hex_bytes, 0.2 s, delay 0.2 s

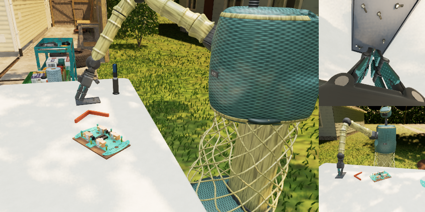R -476 558 1391, -39 90 -17, 38 -1 -93, 7. Base. Camera 599, 1 40 92, 100 -3 0

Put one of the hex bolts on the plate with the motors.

80480081C8647F7906F25800800800
